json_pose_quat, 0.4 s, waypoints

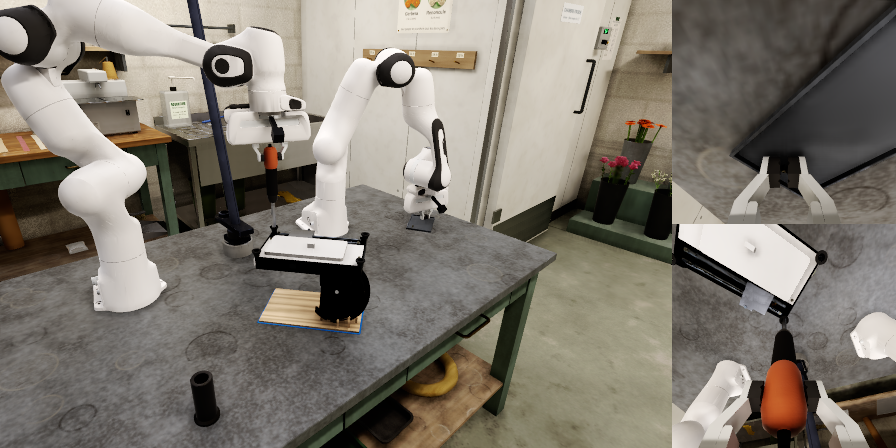R 290 -32 399, 3 -1 -100, -34 -94 0, 34. L 230 730 17, 0 0 -100, -24 -97 0, 6. Camera 1133 -550 649, -69 60 -41, 65 76 2
{"right": {"position": [0.290, -0.032, 0.399], "rotation": [0.003, 0.985, -0.174, 0.015], "gripper": 0.034}, "left": {"position": [0.230, 0.730, 0.017], "rotation": [0.002, -0.992, 0.123, 0.001], "gripper": 0.006}}

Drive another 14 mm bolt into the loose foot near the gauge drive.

{"right": {"position": [0.290, -0.032, 0.398], "rotation": [0.003, 0.985, -0.174, 0.014], "gripper": 0.000}, "left": {"gripper": 0.000}}
